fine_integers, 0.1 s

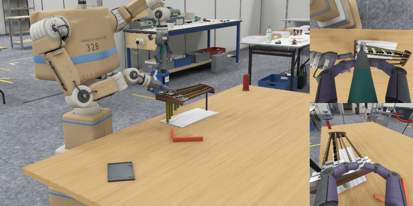R 402 152 180, 63 65 -42, 72 -70 0, 10, tips 0 -14 130, 0 12 130. L 317 219 299, 2 -2 -100, 22 97 -2, 24, tips 0 22 130, 0 -18 131. Base. Camera 1088 -1554 640, -40 87 -27, 91 41 -3
40219,15208,18015,-21563,-9123,-13817,956,0,-1377,13023,0,1238,13009,31708,21917,29944,3476,31012,-354,2359,0,2186,13043,0,-1833,13072,0,0,0

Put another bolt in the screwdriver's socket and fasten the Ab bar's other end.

40223,15220,18003,-21568,-9123,-13810,927,0,-1377,13028,0,1213,13003,31736,21956,29904,3465,31011,-365,865,0,882,12338,0,209,11846,2,-8,-4
